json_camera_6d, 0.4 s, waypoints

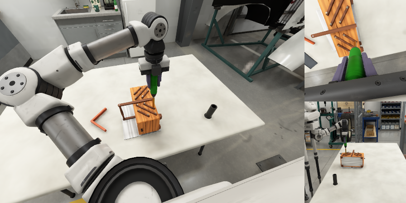R 6 -77 515, 0 66 75, 97 -19 17, 33. Base. Head -16 49. Camera 669, 0 -65 -76
{"arm": {"position": [0.006, -0.077, 0.515], "rotation": [-0.255, -0.729, 0.636, 0.967, -0.193, 0.167], "gripper": 0.033}, "base": [0.000, 0.000, 0.000], "head": [-0.277, 0.857]}

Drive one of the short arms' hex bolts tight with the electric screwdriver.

{"arm": {"position": [0.006, -0.075, 0.516], "rotation": [-0.259, -0.728, 0.634, 0.966, -0.197, 0.168], "gripper": 0.023}, "base": [0.000, 0.000, 0.000], "head": [-0.276, 0.857]}
